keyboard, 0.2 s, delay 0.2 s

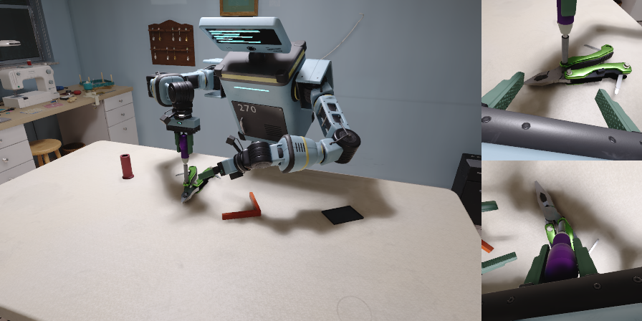R -204 426 1066, -1 100 -1, -94 -1 33, 34. L -101 494 1006, -79 49 37, 53 22 82, 110. Base. Camera 601, 0 40 91, 100 0 0

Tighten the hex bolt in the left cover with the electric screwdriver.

R> r4 x34
